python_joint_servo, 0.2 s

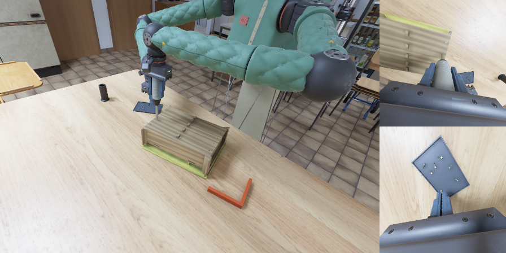R joints 66 39 -87 111 -112 85 135, 665 -90 64, 0 0 -100, -89 -47 1, 2. L joints 84 39 -89 109 83 -89 -82, 733 105 233, 1 1 -100, 47 -88 0, 37. Torso joints 723. Base. Camera 1028 725 621, -48 -61 -63, -83 55 9
right.servo_j([1.150, 0.679, -1.521, 1.944, -1.963, 1.490, 2.358])
right.gripper.move(0.002)
left.servo_j([1.462, 0.688, -1.559, 1.899, 1.449, -1.548, -1.439])
left.gripper.move(0.037)
torso.move(0.723)
base.move(0.000, 0.000, 0.000)

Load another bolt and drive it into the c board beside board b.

right.servo_j([1.189, 0.685, -1.548, 1.949, -1.936, 1.478, 2.128])
right.gripper.move(0.000)
left.servo_j([1.457, 0.690, -1.559, 1.900, 1.445, -1.539, -1.440])
left.gripper.move(0.027)
